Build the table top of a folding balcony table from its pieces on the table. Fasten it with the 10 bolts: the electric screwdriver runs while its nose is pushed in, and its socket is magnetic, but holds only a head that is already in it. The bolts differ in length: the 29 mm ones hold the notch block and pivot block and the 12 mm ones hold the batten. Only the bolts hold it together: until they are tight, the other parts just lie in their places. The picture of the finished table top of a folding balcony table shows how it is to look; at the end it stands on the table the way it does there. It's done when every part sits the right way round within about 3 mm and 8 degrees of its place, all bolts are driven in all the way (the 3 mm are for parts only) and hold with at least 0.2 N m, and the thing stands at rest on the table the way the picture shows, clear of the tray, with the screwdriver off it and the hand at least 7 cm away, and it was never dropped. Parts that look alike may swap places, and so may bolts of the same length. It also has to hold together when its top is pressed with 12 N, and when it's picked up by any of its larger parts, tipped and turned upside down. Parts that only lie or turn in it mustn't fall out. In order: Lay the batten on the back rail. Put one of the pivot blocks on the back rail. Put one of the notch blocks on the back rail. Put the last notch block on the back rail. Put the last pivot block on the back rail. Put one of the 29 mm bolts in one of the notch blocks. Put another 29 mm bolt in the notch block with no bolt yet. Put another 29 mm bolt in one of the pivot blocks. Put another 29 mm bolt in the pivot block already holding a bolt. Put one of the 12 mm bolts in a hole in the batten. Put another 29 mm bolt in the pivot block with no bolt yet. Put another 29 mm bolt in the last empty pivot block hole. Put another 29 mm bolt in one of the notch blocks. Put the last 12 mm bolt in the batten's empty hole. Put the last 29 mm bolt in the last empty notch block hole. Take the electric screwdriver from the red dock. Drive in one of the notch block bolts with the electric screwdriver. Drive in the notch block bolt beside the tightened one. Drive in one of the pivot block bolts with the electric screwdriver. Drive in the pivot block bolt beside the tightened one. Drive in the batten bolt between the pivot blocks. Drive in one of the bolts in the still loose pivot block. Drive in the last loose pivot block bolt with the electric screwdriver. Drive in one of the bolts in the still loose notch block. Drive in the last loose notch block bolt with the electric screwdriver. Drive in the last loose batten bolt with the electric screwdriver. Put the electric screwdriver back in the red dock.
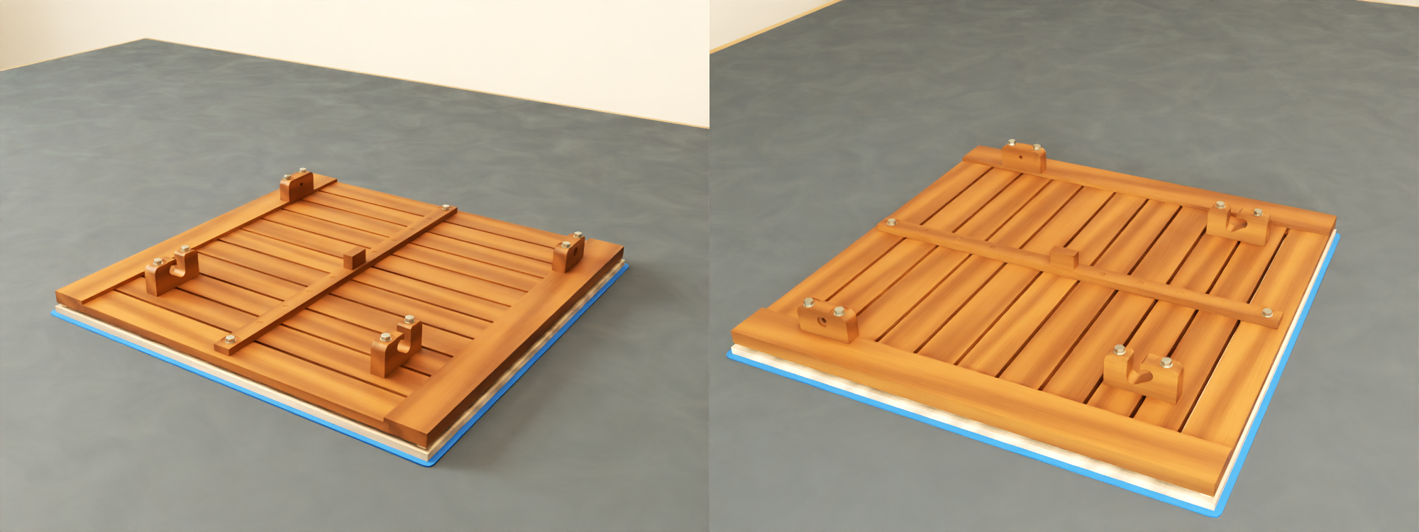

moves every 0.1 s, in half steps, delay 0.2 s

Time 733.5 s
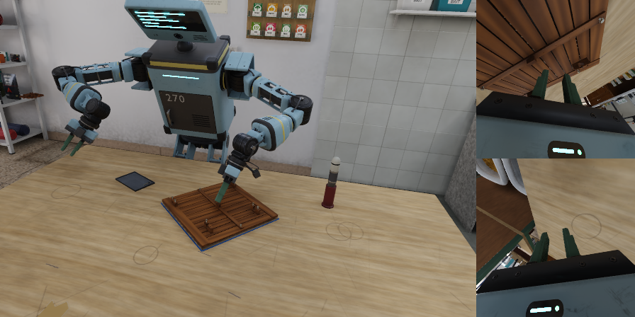C524 R331631532445577467581559505028e307570602 L487646479459584465494459409028e565581547

L462502530481530490500
L462504530481530490500
L458502531481528488500
L457502533479528489500
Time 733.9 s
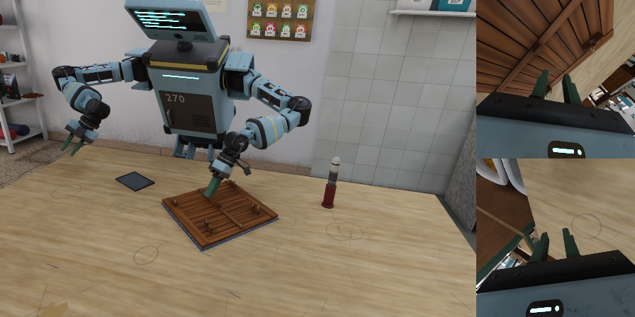C524 R331631532445577467581559505028e307570602 L479646485457582462471447420028e564582547

L457500533479528489500
L459498533481528488500
L456498531481528488500e482504486
L456500529481526488500
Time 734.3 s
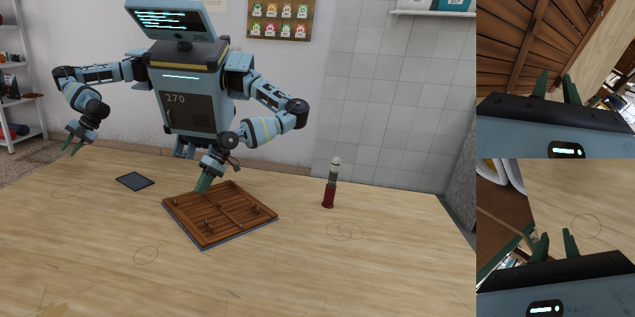C524 R331631532446577467581559505028e307570602 L471646491456580459453440435028e562584546

L455500527479526489500
L456504529478528487500
L456502531478528487500
L456500531480526486500
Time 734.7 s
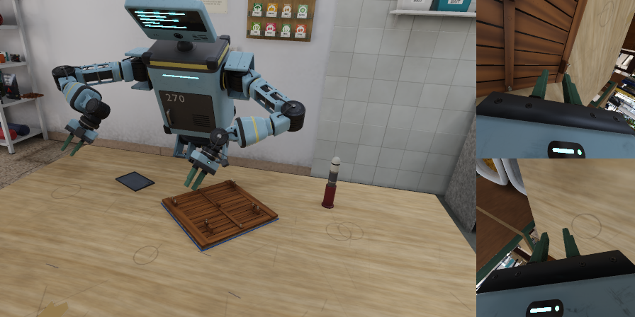C524 R331631532445577467581559505028e307570602 L460646498454577455434437460028e556587542

L458500531480526486500
L456500531478526487500
L456502529478526487500
L454504532478526487500
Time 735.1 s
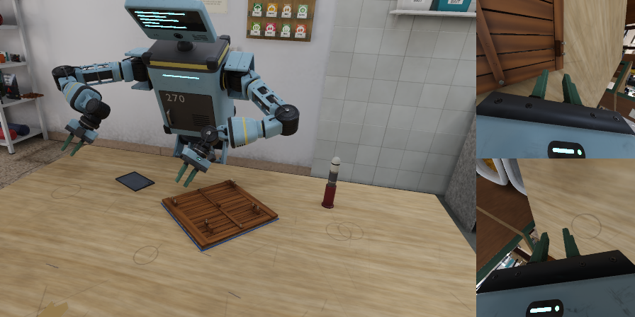C524 R331631532445577467581559505028e307570602 L451646504453575453423439481028e551589539

L456504531478524485500
L460504530478524485500
L460502528478524485500
L458502531478524485500e454502480
